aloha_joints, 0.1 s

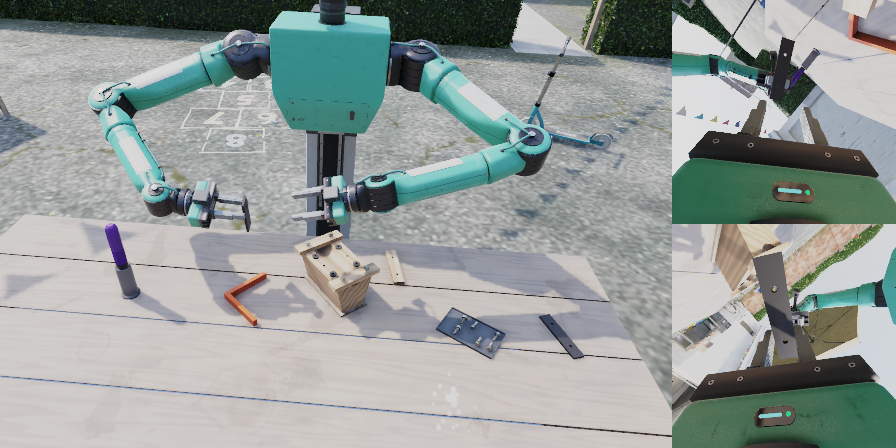R joints 44 67 -72 107 -14 50 95, 469 -186 995, -1 100 -7, -90 2 43, 30. L joints 72 42 -97 114 -33 16 -51, 482 -42 1025, -1 -97 -26, 87 12 -48, 50. Torso joints 699. Base. Camera 1412 95 1659, -81 -4 -59, -7 100 4
[1.264, 0.732, -1.698, 1.983, -0.578, 0.274, -0.889, 0.46, 0.760, 1.165, -1.254, 1.872, -0.250, 0.875, 1.652, 0.27, 0.699, 0.000, 0.000, 0.000]

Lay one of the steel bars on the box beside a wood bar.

[1.264, 0.734, -1.699, 1.985, -0.579, 0.273, -0.889, 0.46, 0.724, 1.056, -1.209, 1.864, -0.142, 0.843, 1.626, 0.00, 0.699, 0.000, 0.000, 0.000]
